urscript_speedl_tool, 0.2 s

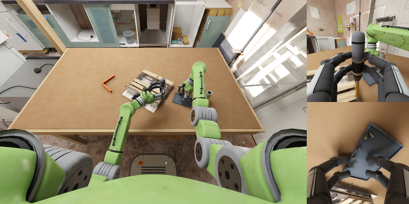R 224 682 475, -21 97 -12, 17 -9 -98, 34, tips 18 -25 131, 18 25 131, -18 25 131, -18 -25 131. L 51 517 432, 76 0 65, 65 0 -76, 22, tips 19 19 145, 18 -19 145, -18 -19 145, -18 20 146. Base. Head 0 58. Camera 1453, 0 85 53, 100 0 0

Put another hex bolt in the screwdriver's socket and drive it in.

speedl(in_tool([0.000, 0.000, 0.000, 0.00, 0.00, 0.00]), a=5) # right
rq_move(186) # right
set_thumb([0.000, 0.000, 0.000]) # right
set_index([0.000, 0.000, 0.000]) # right
set_middle([0.000, 0.000, 0.000]) # right
set_ring([0.000, 0.000, 0.000]) # right
speedl(in_tool([0.000, 0.000, 0.000, 0.00, 0.00, 0.00]), a=5) # left
rq_move(240) # left
set_thumb([0.000, 0.000, 0.000]) # left
set_index([0.000, 0.000, 0.000]) # left
set_middle([0.000, 0.000, 0.000]) # left
set_ring([0.000, 0.000, 0.000]) # left
set_base([0.000, 0.000, 0.00])
set_head([0.00, 0.00])
